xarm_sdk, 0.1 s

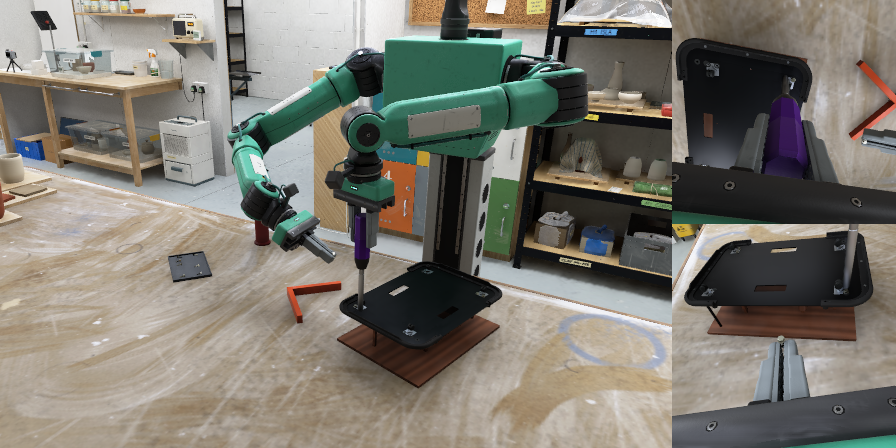R 610 -54 127, 0 89 -45, 100 0 0, 2. L 704 80 237, -4 1 -100, -25 -97 0, 29. Base. Camera 1539 510 650, -80 -47 -38, -51 86 1
right.set_servo_cartesian([610.2, -53.7, 126.7, -179.8, -63.0, 90.0])
right.set_gripper_position(15)
left.set_servo_cartesian([703.8, 79.7, 237.0, -179.9, 2.4, -14.5])
left.set_gripper_position(221)
base.move(0.0, 0.0, 0.0)

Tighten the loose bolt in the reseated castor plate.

right.set_gripper_position(29)
left.set_servo_cartesian([703.7, 80.2, 239.1, -179.6, 2.4, -14.5])
left.set_gripper_position(0)
base.move(0.0, 0.1, 0.0)
